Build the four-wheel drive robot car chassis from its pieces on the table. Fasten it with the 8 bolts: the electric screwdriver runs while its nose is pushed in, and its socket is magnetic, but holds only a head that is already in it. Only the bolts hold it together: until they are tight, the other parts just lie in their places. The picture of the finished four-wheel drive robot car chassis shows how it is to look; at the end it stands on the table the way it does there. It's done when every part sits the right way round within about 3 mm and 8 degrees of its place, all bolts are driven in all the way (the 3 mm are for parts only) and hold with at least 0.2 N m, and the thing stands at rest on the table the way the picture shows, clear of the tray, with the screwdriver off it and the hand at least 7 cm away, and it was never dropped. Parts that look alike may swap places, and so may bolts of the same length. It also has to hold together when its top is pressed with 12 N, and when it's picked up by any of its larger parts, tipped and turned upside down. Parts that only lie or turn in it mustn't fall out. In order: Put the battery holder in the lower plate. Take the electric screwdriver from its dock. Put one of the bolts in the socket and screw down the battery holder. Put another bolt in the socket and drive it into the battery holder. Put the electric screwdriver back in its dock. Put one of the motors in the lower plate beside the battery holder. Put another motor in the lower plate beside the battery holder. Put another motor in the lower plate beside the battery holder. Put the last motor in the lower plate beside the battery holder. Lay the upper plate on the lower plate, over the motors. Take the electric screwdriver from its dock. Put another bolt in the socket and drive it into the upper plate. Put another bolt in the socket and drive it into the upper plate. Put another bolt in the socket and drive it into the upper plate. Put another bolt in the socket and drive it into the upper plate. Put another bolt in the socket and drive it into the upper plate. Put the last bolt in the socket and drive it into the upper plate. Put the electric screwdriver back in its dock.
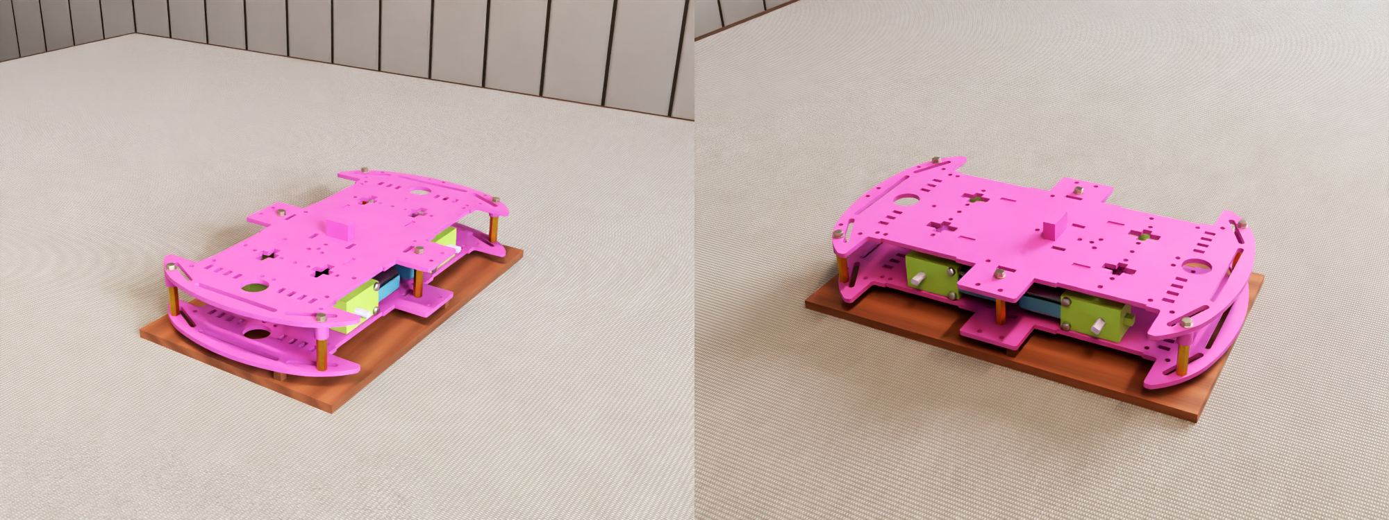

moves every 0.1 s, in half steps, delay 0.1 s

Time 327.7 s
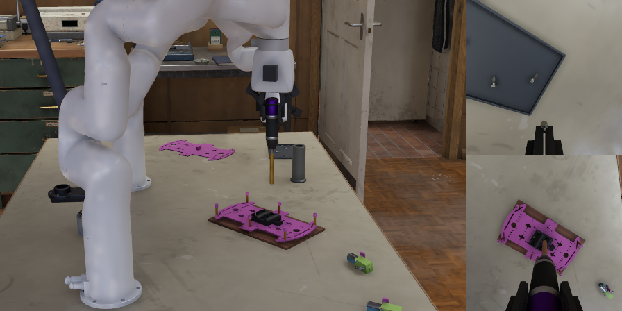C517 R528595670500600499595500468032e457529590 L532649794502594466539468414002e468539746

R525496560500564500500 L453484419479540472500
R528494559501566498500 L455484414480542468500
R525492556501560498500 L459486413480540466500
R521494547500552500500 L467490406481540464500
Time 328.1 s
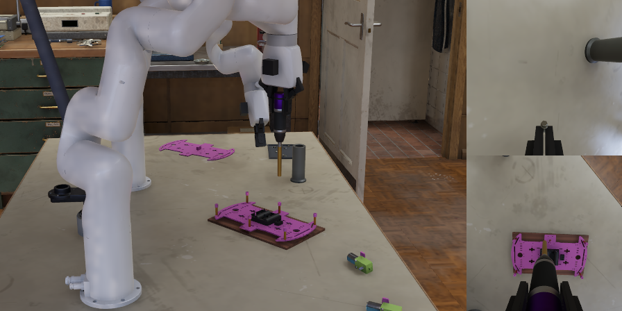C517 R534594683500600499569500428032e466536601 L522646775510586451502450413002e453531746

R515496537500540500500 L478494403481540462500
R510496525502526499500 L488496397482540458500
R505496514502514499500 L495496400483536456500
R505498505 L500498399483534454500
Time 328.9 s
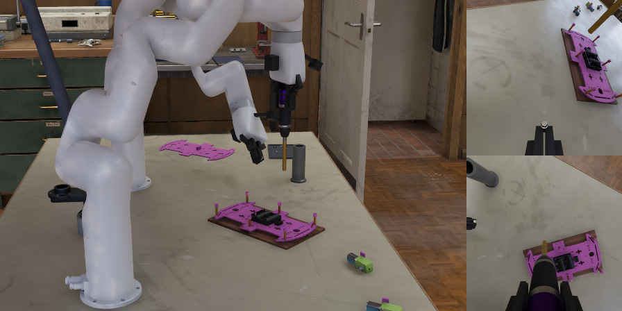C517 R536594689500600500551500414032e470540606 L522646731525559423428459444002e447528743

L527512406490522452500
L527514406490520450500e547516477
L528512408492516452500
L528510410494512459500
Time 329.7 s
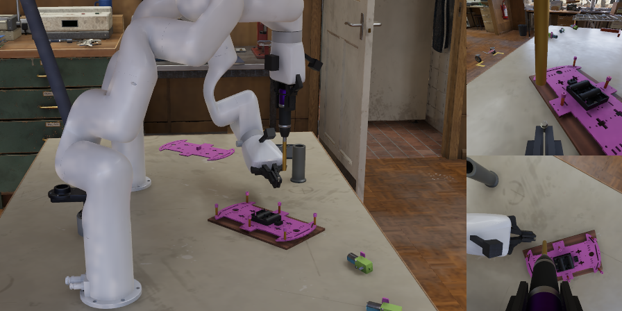C517 R536594689500600500551500414032e470540606 L533650694533536413407499464002e463535734

L509500482
hold
L502500501
hold
hold
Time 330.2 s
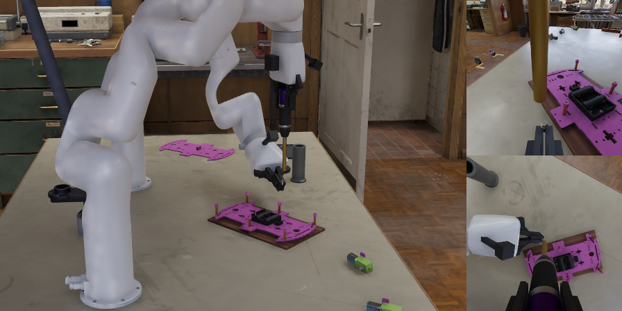C517 R536594689500600500551500414032e470540606 L534650693533536413407499464002e463535734

hold
hold
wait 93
R498502501
R498512501499502502500
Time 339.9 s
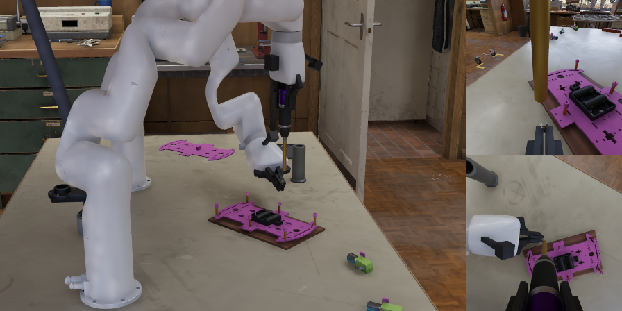C517 R536594689500600500551500414032e470540606 L534650693533536413407499464002e463535734

R496522501
R498528501
R499522502
R498514499
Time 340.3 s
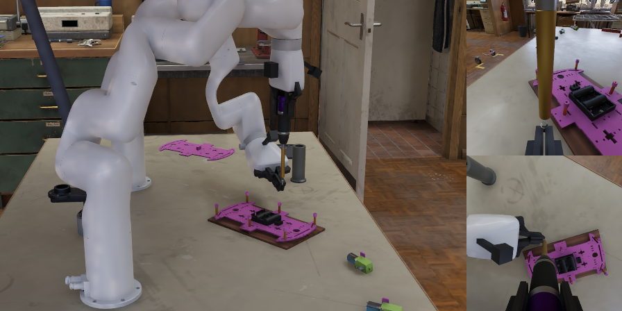C517 R536600689499600500550500414032e470540606 L534650693533536413407499464002e463535734

R500508500
R500504500
R500502500500494500500
R502502499500480500500 L500498500
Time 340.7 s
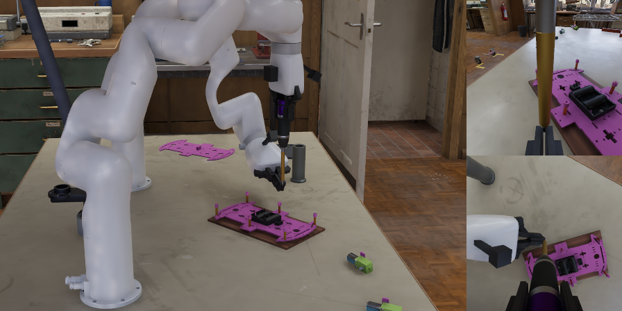C517 R535601689499600500552501415032e470540606 L534650693533536413407499464002e463535734

R502502501500482500500
R502502501500502500500
R498502501500520500500
R498502501500534500500
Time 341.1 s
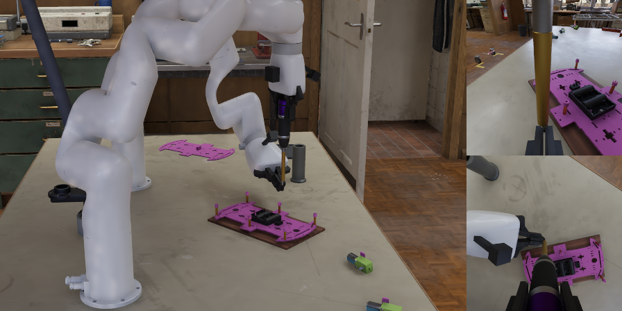C517 R536601689499600500553501415032e470540606 L534650693533537413407499464002e463535734

R498502499500528500500
R501502498500502500500
R501502496500480500500
R501502498499466502500
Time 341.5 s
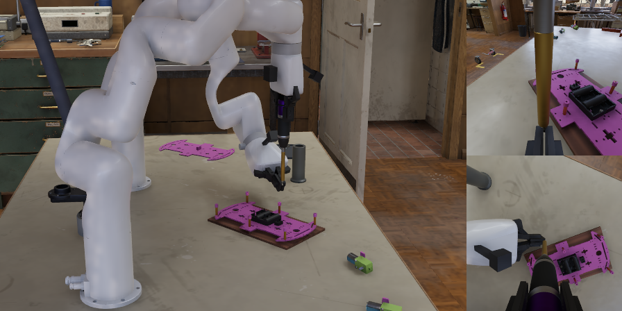C517 R536601689499600500552501414032e470540606 L534650693533537413407499464002e463535733

R502502499499476502500
R500504500500504500500
R498504501498518499500
R498504501498512499500
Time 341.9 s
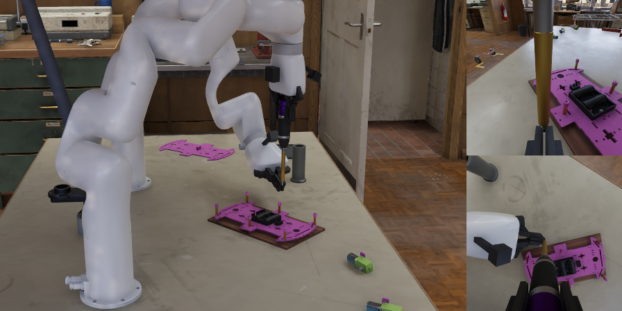C517 R536601689498600500552501414032e470540606 L534650693533537413407499464002e463535733

hold
hold
hold
hold
hold
hold
hold
R500504500
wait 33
R500502500
R500500500
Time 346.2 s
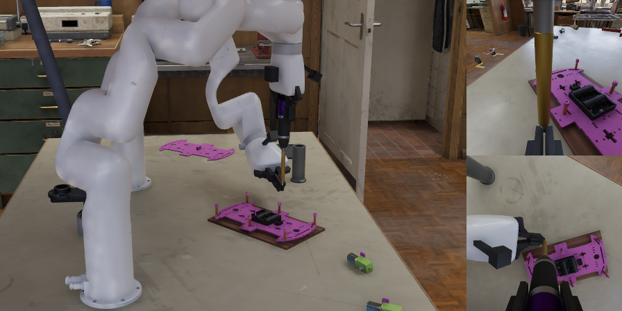C517 R536601689498600500551501414032e470540606 L534650693533537413407499464002e463535733

R500500500
hold
R498502499500492500500
R498502499500456500500
R498502501500420500500
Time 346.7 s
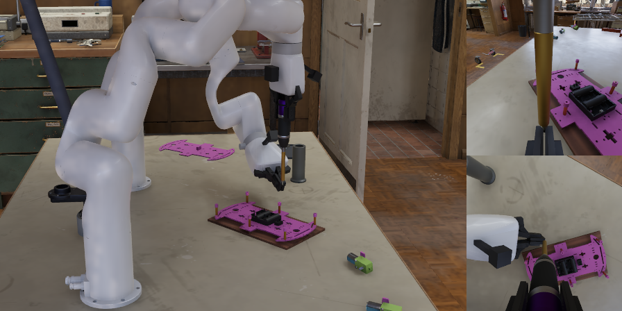C517 R536601689499600500557501418032e470540606 L534650693533537413407499464002e463535734

R498502499500408500500
R497502497499420502500
R501502496499484502500
R502502499500548500500
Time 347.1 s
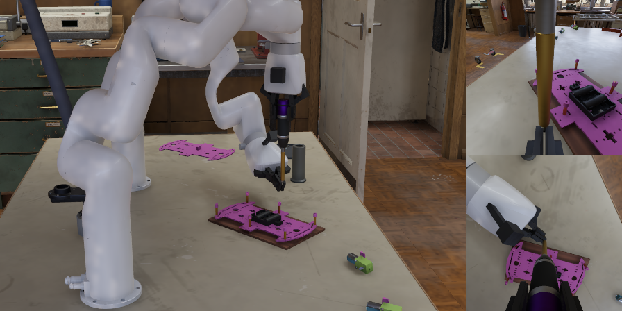C517 R535601689499600499592501462032e471540605 L534650693533537413407499464002e463535733

R502502501500582500500
R501502502498596499500
R501502502498598499500
R500502500500600500500
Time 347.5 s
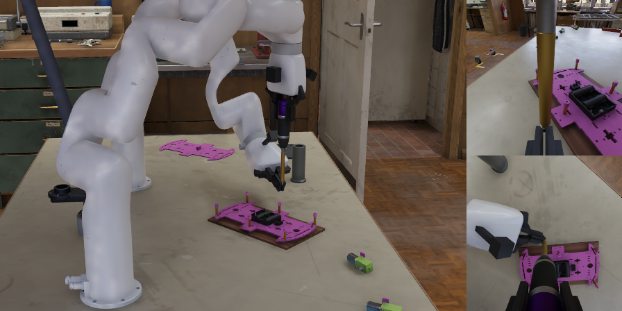C517 R536601689498600500552501415032e470541606 L534650693533537413407499464002e463535733

R499502498501600498500
R499500498500590500500
R500500500498550499500
R502500499500502500500
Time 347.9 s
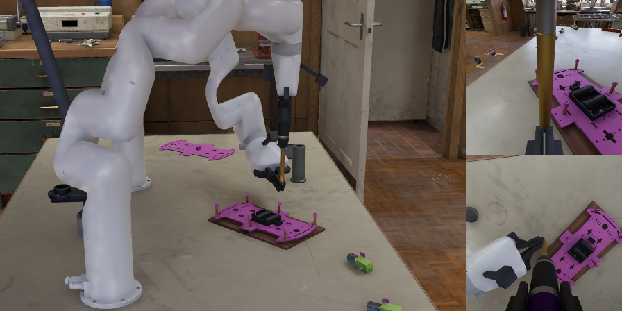C517 R536601689498600501487501401032e468540606 L534650693533537413407499464002e463535734

R500502500500456500500
R500502500500428500500
R499502502500418500500
R499502502500422500500
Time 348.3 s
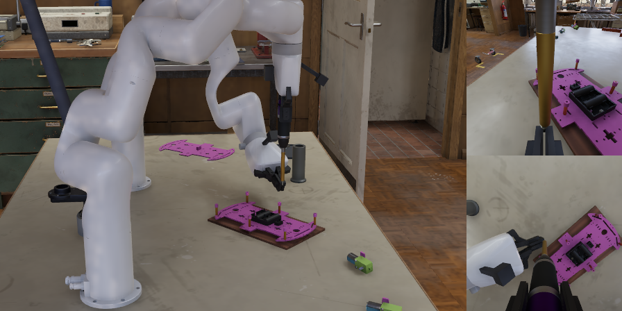C517 R536601689498600501524501403032e470540606 L534650693533537413407499464002e463535733

R500504500500454500500e497500503
R500502500
hold
hold
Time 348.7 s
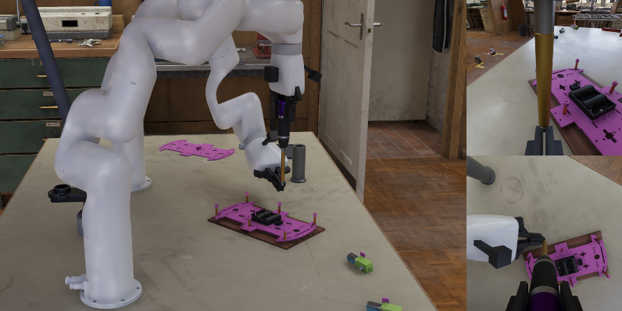C517 R536601689499600500551501414032e469540607 L534650693533537413407499464002e463535733

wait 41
R500500500
R500498500
hold
R500502500500494500500
R501502498500460500500
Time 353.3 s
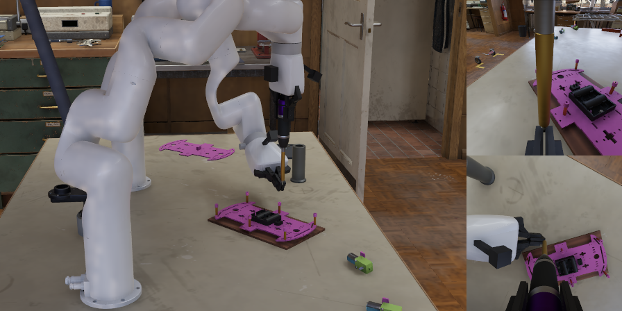C517 R536601689499600500551501414032e469540607 L534650693533537413407499464002e463535734

R501502498500424500500
R501502498499408502500
R502502501500416500500
R500502500500478500500
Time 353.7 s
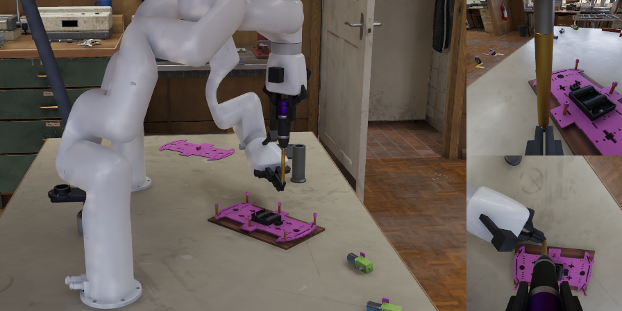C517 R536601689499600500589501455032e471540605 L534650693533537413407499464002e463535733

R499502502498544499500
R498502501498580499500
R498502499500594500500
R499500498500600500500
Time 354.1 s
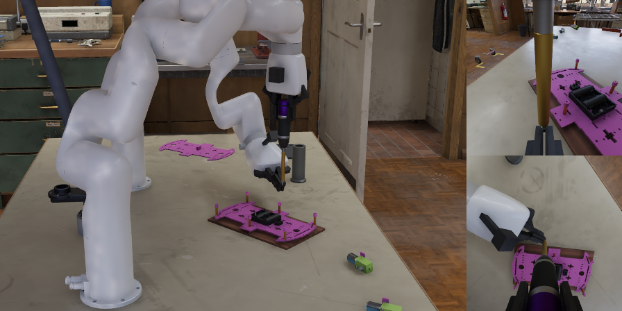C517 R536601689499600500569501427032e470540606 L534650693533537413407499464002e463535733

R501500498500600500500
R501502498498598499500
R502502499500590500500
R500502500500554500500
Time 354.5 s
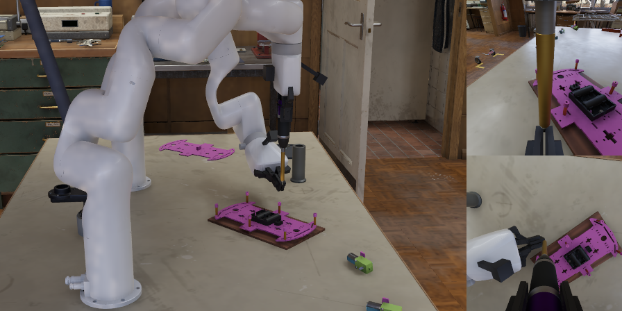C517 R536601689498600501500501400032e468540607 L534650693533537413407499464002e463535734

R499500502498506499500
R499500502498460499500
R498502501500428500500
R500502500502416501500
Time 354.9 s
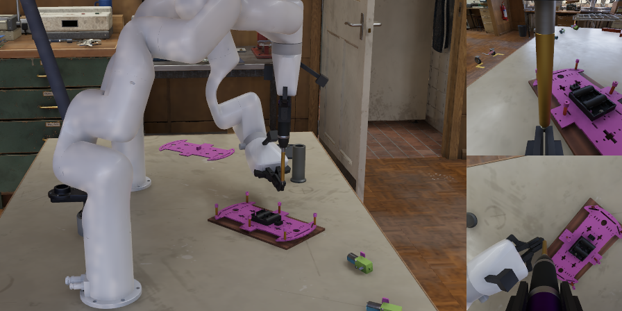C517 R536601689499600500507500400032e469540607 L534650693533537413407499464002e463535733

R500502500500420500500
R500502500500450500500
hold
hold
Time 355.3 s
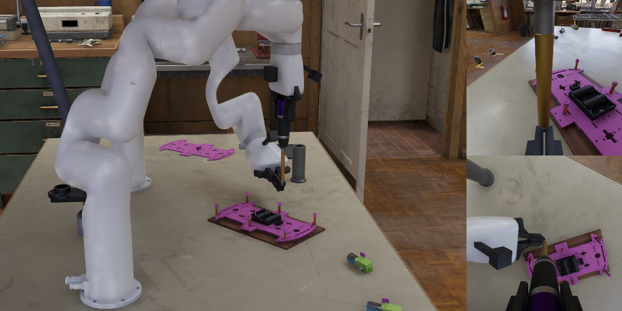C517 R536601689499600501551501414032e469540606 L534650693533537413407499464002e463535733

hold
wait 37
R500500500
R500494500
R500486500
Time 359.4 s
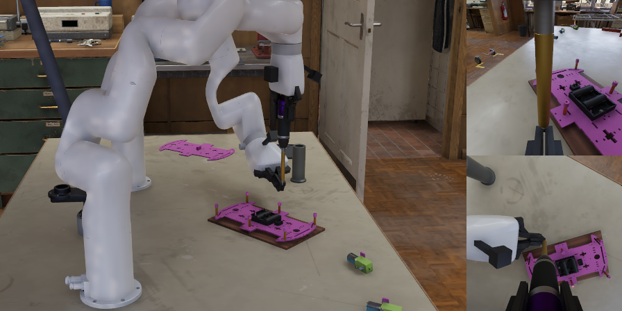C517 R536601689499600500550501414032e469540606 L534650693533537413407499464002e463535733

R500474500
R501464502
R501466502
R498478499
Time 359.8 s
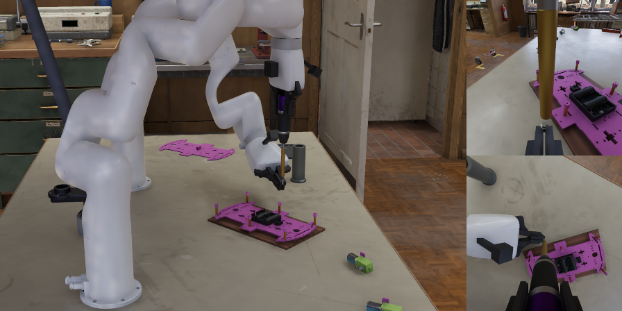C517 R536596689499600500550501414032e470540606 L534650693533536413407500464002e463535734

hold
L500502500
hold
hold
